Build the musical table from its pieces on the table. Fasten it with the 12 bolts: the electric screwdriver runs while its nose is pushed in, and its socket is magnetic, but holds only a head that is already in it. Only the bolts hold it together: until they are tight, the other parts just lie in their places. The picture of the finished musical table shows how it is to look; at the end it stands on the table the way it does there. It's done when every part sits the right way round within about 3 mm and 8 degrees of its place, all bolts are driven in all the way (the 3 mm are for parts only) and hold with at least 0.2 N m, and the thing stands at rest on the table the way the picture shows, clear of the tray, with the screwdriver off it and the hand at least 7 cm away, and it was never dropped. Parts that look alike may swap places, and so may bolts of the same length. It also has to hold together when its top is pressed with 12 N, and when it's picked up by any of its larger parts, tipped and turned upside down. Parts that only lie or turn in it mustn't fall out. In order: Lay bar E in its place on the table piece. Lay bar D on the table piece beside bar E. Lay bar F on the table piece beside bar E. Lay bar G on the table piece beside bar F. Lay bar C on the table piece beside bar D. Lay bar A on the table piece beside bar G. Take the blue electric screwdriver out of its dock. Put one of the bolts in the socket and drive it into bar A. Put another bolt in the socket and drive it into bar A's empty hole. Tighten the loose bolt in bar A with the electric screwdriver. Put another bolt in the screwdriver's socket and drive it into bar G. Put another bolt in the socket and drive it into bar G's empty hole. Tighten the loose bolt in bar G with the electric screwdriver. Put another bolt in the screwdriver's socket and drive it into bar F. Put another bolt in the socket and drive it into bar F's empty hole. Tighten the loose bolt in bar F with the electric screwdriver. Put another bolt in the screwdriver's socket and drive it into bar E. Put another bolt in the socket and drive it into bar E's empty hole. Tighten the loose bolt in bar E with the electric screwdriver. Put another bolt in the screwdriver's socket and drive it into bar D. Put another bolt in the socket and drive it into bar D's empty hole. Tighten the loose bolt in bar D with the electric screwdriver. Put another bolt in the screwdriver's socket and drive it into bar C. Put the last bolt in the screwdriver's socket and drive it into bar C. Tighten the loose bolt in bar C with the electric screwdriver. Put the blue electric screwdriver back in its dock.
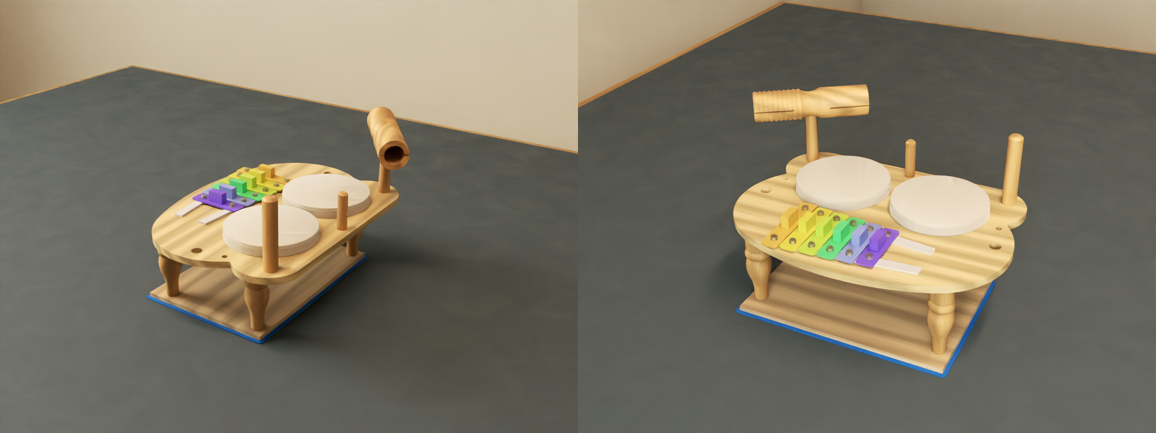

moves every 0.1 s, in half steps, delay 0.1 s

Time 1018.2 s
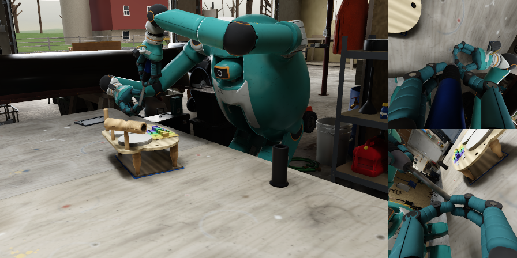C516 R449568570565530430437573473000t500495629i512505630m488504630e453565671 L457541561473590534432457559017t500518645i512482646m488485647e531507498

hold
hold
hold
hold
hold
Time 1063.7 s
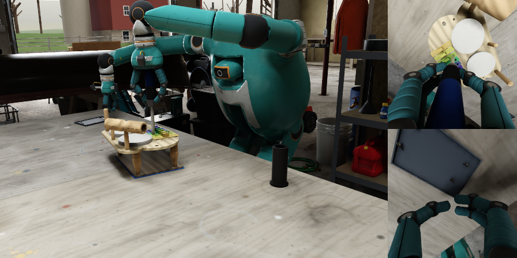C516 R402588647500600500514500599006t500488630i512511631m488511631e448518704 L468547501504600502401504514017t500518645i512482646m488485647e539502492

hold
hold
hold
hold
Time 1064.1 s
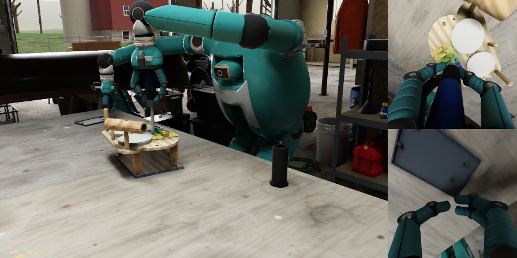C516 R402588647500600500514500599006t500488630i512511631m488511631e448518704 L468547501504600502401504514017t500518645i512482646m488485647e539502492

hold
hold
hold
hold
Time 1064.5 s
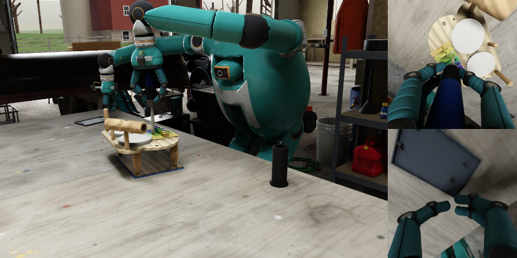C516 R402588647500600500514500599006t500488630i512511631m488511631e448518704 L468547501504600502401504514017t500518645i512482646m488485647e539502492

hold
hold
hold
hold
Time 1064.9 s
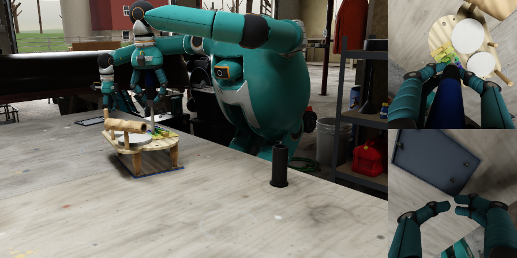C516 R402588647500600500514500599006t500488630i512511631m488511631e448518704 L468547501504600502401504514017t500518645i512482646m488485647e539502492

hold
Lt500473486
hold
hold
